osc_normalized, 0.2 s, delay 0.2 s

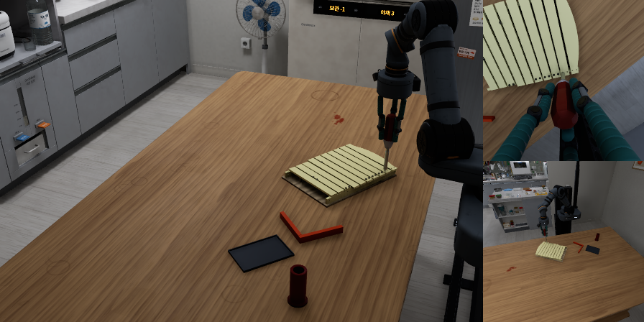R 385 -342 160, 0 -2 -100, -5 -100 2, 32. Base. Camera 192 1249 945, 34 -80 -49, -92 -39 -2

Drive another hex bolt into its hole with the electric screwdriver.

[0.002, -0.003, -0.013, 0.000, 0.000, 0.000, 0.69, 0.000, 0.000, 0.000]
